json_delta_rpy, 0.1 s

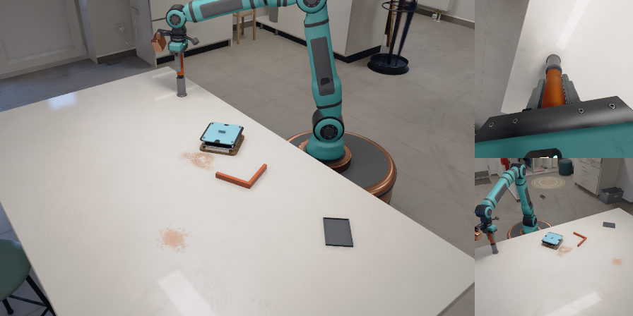R 694 -240 896, 3 0 -100, 48 88 1, 31. Base. Camera 948 1628 1691, -22 -79 -57, -96 27 0

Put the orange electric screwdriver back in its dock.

{"arm": {"grip": 0.00}}
